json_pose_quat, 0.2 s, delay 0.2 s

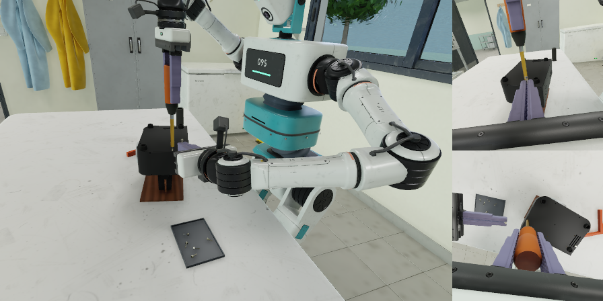R 458 40 1088, 1 0 -100, 0 -100 0, 36. L 455 117 973, 0 -98 -20, -100 0 0, 2. Base. Camera 676 717 1257, -46 -79 -41, -88 48 6
{"right": {"position": [0.458, 0.040, 1.088], "rotation": [0.001, 1.000, 0.002, 0.003], "gripper": 0.036}, "left": {"position": [0.455, 0.117, 0.973], "rotation": [0.447, 0.549, -0.547, 0.447], "gripper": 0.002}, "base": [0.000, 0.000, 0.000]}

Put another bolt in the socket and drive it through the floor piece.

{"right": {"position": [0.455, 0.041, 1.089], "rotation": [0.001, 1.000, 0.002, 0.002], "gripper": 0.000}, "left": {"rotation": [0.447, 0.549, -0.546, 0.447], "gripper": 0.000}}
